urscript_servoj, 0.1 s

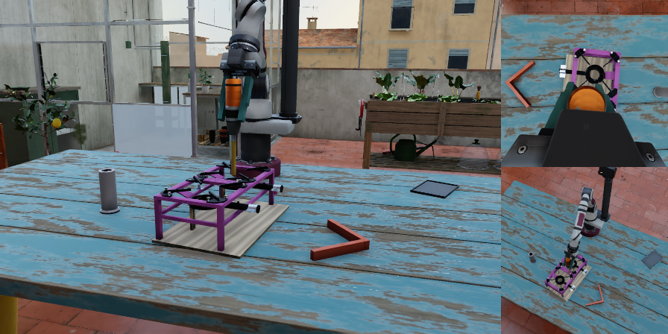R joints -12 18 98 -25 46 14, 484 69 254, 44 -5 -90, -11 -99 0, 35. Camera 1343 339 364, -94 -25 -24, -26 97 1
servoj([-0.2116, 0.3136, 1.7046, -0.4304, 0.8107, 0.2466])
rq_move(145)

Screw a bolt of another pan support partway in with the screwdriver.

servoj([-0.2121, 0.3115, 1.7044, -0.4332, 0.8119, 0.2482])
rq_move(255)
